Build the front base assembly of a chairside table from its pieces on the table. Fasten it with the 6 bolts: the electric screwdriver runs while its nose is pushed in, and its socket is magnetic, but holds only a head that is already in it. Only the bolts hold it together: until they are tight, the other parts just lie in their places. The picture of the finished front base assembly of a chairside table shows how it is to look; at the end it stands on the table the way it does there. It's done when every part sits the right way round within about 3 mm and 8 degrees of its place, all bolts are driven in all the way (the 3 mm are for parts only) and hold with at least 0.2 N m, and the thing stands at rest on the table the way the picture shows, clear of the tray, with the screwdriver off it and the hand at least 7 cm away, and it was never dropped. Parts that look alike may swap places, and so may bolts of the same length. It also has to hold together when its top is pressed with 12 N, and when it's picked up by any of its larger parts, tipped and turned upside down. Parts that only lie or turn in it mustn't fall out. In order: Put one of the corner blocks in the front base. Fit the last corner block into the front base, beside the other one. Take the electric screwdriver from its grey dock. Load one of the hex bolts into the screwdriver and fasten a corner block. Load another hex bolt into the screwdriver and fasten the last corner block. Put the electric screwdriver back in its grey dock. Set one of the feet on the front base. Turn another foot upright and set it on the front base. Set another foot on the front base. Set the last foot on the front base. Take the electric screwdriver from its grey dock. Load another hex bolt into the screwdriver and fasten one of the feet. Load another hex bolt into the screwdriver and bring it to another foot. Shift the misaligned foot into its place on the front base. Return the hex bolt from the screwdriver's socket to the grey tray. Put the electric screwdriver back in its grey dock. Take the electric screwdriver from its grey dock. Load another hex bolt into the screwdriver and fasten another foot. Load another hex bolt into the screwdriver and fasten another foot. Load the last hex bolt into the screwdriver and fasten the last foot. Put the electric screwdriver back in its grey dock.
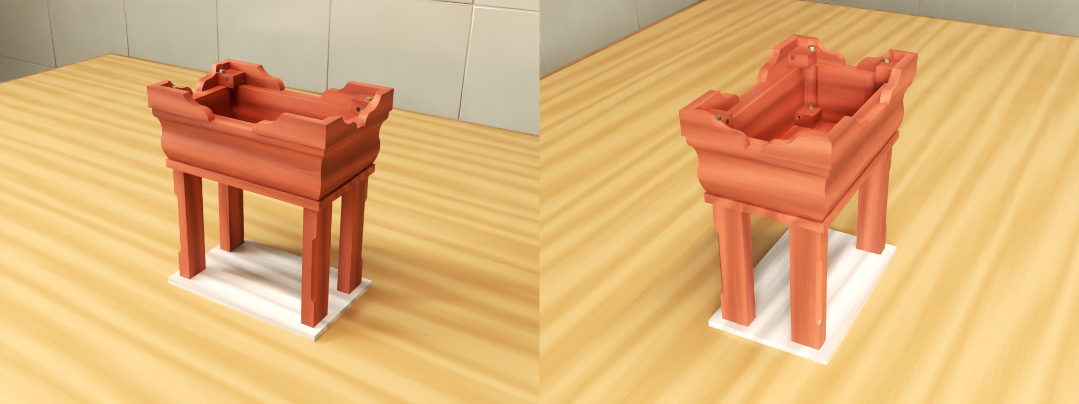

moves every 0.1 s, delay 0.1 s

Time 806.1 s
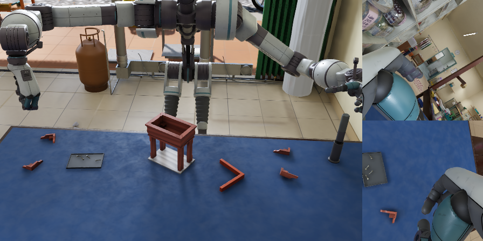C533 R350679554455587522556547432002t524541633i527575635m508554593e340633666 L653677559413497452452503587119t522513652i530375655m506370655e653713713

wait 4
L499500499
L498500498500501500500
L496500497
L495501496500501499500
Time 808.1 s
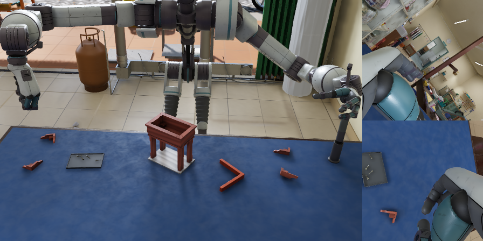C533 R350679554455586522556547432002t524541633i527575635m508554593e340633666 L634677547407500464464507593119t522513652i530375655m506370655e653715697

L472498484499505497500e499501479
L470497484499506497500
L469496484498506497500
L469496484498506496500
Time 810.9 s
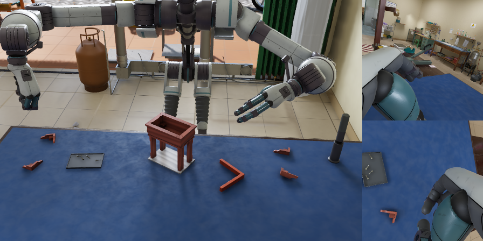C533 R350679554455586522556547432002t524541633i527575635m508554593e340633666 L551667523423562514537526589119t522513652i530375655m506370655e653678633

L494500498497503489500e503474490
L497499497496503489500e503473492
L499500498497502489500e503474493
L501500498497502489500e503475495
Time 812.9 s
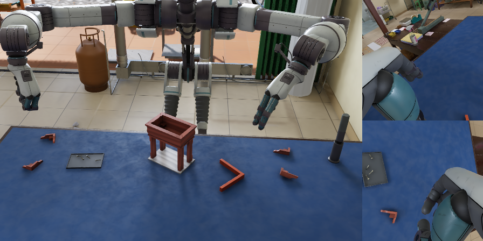C533 R350680554455587522556547432002t524541633i527575635m508554593e340633666 L571669518479598504554508584119t522513652i530375655m506370655e659634632

L519499501499499494500e503487507
L518500501499499494500
L517496499499499495500e502488506
Re500505499 L517502501500499495500
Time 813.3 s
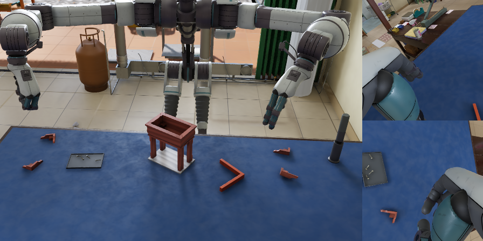C533 R350679554455587522556546432002t524541633i527575635m508554593e340632666 L579668518487599502553505585119t522513652i530375655m506370655e661630634

L515497500499499495500e502488506
Re499508499 L515502502500499495500
L513492499499499496500e502485507
Re500507499 L514506503501499496500
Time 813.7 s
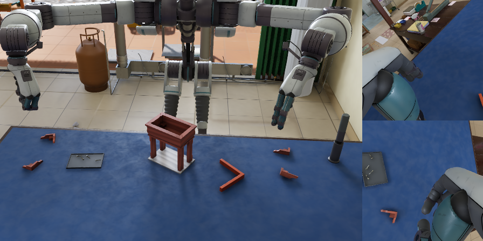C533 R350679554455587521557546432002t524541633i527575635m508554593e340633666 L586667518493600501552503585119t522513652i530375655m506370655e662628636

L511494500499499497500e502486507
Re500507499 L511506503501499497500
L509497500499499498500e501490505
Re499508498 L509506502501499497500
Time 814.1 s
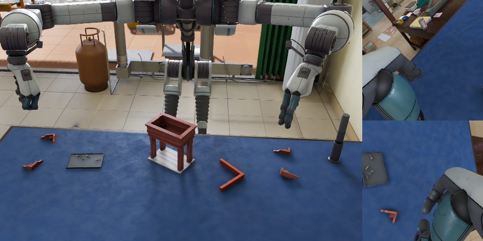C533 R350679554455587521557546432002t524541633i527575635m508554593e340633666 L591666519497600501551501586119t522513652i530375655m506370655e663626638

L507495499e500490504
Re499508498 L507507503501500498500
L505495499499500499500e500491504
Re499508498 L504508503
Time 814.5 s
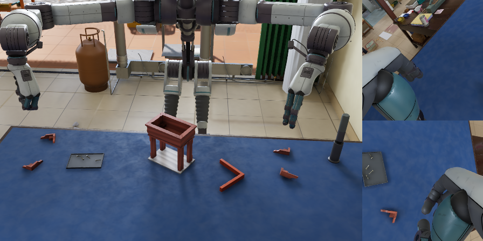C533 R350678554455587521557546432002t524541633i527575635m508554593e340633666 L594666519499600500550501586119t522513652i530375655m506370655e663625639

L502496499e499491502
Re499508498
Le499493502
Re499507499
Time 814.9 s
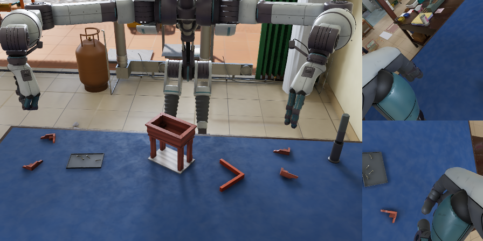C533 R350678553455587521557546432002t524541633i527575635m508554593e340634666 L594666519500600500550500586119t522513652i530375655m506370655e663624639

hold
hold
hold
hold
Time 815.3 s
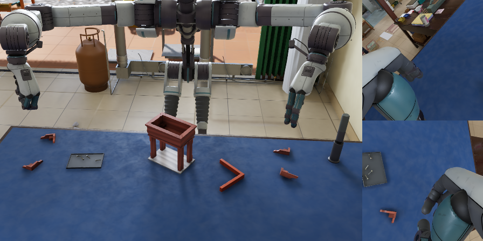C533 R350679554455587521556546432002t524541633i527575635m508554593e340633666 L595666519500600500550500587119t522513652i530375655m506370655e663624640

hold
hold
hold
L500500500
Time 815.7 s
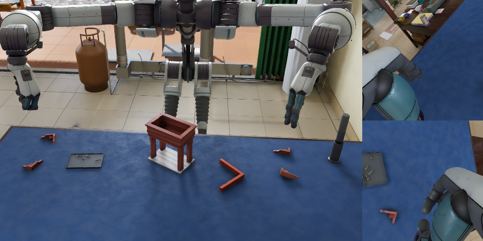C533 R350679554455587522556547432002t524541633i527575635m508554593e340633666 L595667519500600501550499587119t522513652i530375655m506370655e663624640

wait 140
Rt500499502i499502503
Rt500489512i497514514
Rt501473519i495535519
Rt499458517i496546513
Rt499461508
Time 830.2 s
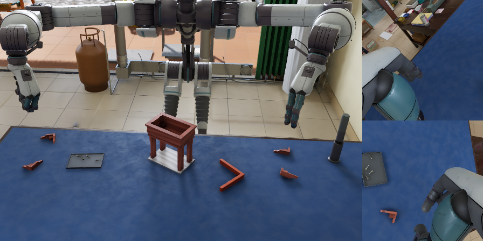C533 R350679554455587522556547432034t525523649i522601654m508554593e340633666 L595667519500600501550499587119t522513652i530375655m506370655e663624640

Rt498472500
Rt498486497i500507498
hold
hold
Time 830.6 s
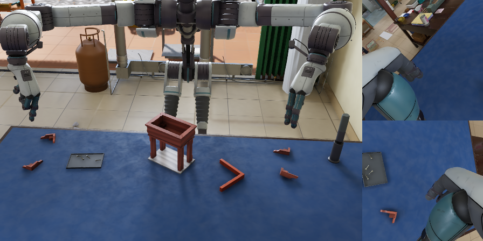C533 R350679554455587522556547432083t522488652i521628653m508554593e340633666 L595667519500600501550499587119t522513652i530375655m506370655e663624640

hold
hold
R499504500t499509502i500497501
R498512499500499498500t500513502i500494502
R496520499499498496500t500514501i500491502
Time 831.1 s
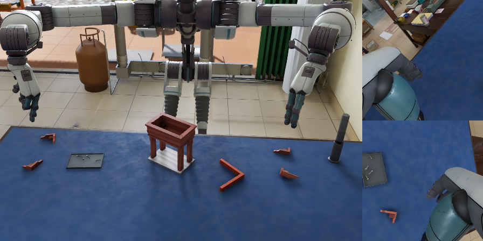C533 R350680554455587522557547432080t521491653i521628653m508554593e339634666 L595667519500600501550499587119t522513652i530375655m506370655e663624640

R493526499498498495500t500512500i500489501
R491531501498497494500t500510500i500489500
R492534501497496491500t500510500i500490500
R491536500497495490500t500511500i500490500
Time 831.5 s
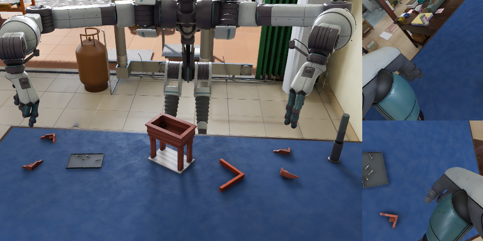C533 R347692554461590518563541433057t521506653i521614655m508554593e338638669 L595667519500600501550499587119t522513652i530375655m506370655e663624640

R490536500496495489500t500511500i500490500
R490537501496495489500t500510500i500490500e497509508
R490536501496495488500t500509500i500490500 Le499497500
R490536501496495488500t500508500i500490500
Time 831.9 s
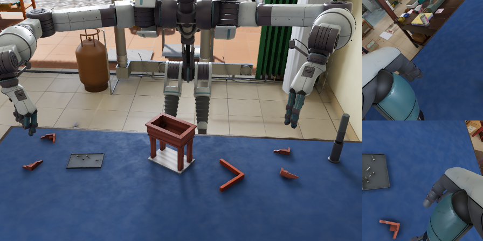C533 R344707553474596511572527436038t521519653i521601655m508554593e337643672 L595667519500600501550499587119t522513652i530375655m506370655e663624640

R491536501495495488500t500508500i501489500
R491537501495495488500t500509500i501489500
R491538501496495488500t500509500i501489500e502512495
R491536500496496490500t500509500i501494500
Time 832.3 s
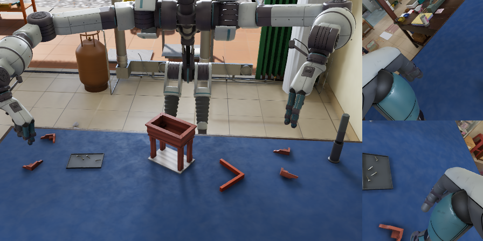C533 R341722553490599504580510441021t521529654i522588655m508554593e338648672 L595667519500600501550500587119t522513652i530375655m506370655e663623640

R492534500497496491500t500503500i501494500
R493531500497497493500i500498500
R495528500497497494500t501505498i501492498m500500499
R498525501498498496500t501513496i502486496m500500496
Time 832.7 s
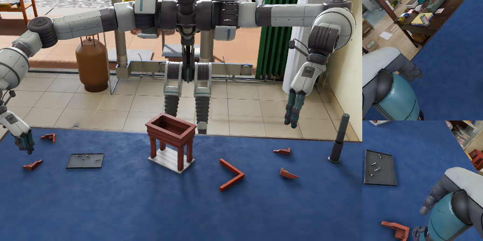C533 R338735553502600499583498445013t521534653i523581655m508554593e339654668 L595667519500600501550499587119t522513652i530375655m506370655e663623640

R500522503499499497500t501516496i502484496
R501518504m500500496
R503514504m500500496
R503510503t499488504i498513504m500500503
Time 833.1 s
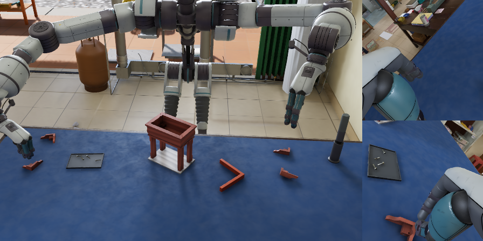C533 R338744554506600498584494446000t522549650i525566651m508554588e340658667 L595667519500600501550499587119t522513652i530375655m506370655e663623640

R502505502t499488503m500499504
hold
Rm500501502
Rm500501502
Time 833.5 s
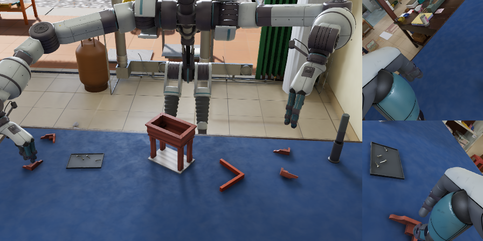C533 R339745555505600498584494446008t521537653i523579655m508554592e340658668 L595667519500600501550499587119t522513652i530375655m506370655e663623640

hold
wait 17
R502501502
R506505507499499499500
R509509510
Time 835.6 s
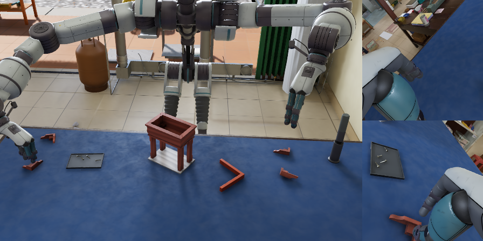C533 R340746555505600498584494446009t522537653i523579655m508554593e339658669 L595667519500600501550499587119t522513652i530375655m506370655e663623640

R509513510e498499508
R508513507
R505513504
R502512502
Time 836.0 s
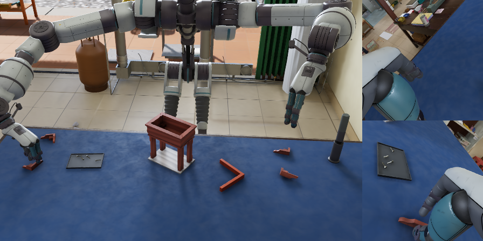C533 R343751559506600497584493447009t522537653i523579655m508554593e339659671 L595667519500600501550500587119t522513652i530375655m506370655e663622640

R501507499
R500504499
hold
hold
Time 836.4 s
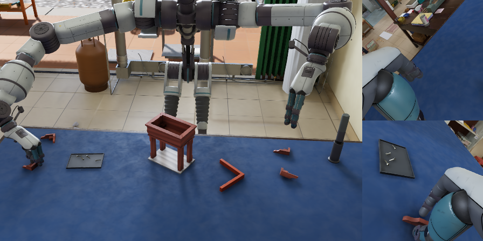C533 R343754559506600497584493447009t522537653i523579655m508554593e339660671 L595667519500600501550499587119t522513652i530375655m506370655e663622640

Ri500497500
Rt500504501i501494500
Ri501493500
Rt500505500i501493500
Rt500506500i501494500
